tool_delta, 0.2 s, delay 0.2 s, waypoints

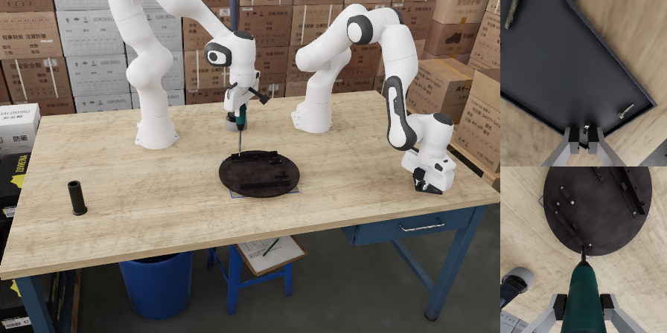R -5 724 1460, 0 100 0, -45 0 -89, 36. L 685 944 1328, 0 100 0, 55 0 -84, 9. Camera 961, 2 56 83, 100 -4 0

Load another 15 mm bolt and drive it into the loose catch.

R499498493500500501490 L499500501500500501501
